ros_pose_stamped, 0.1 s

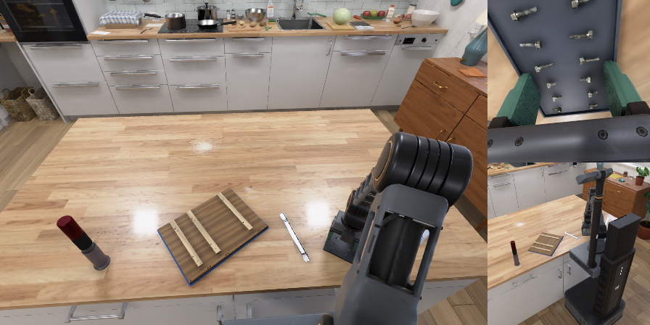R 405 -199 15, 0 0 -100, -57 -83 0, 73. Base. Camera 23 161 743, 73 -5 -68, -7 -100 0
pose: {position: {x: 0.4054, y: -0.1990, z: 0.0152}, orientation: {x: 0.955, y: -0.296, z: 0.000, w: 0.001}}
gripper: {position: 0.0734}
base: {forward: 0.0000, left: 0.0000, turn_left: 0.000}

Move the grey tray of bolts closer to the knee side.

pose: {position: {x: 0.4051, y: -0.1993, z: 0.0172}, orientation: {x: 0.955, y: -0.297, z: 0.000, w: 0.001}}
gripper: {position: 0.0644}
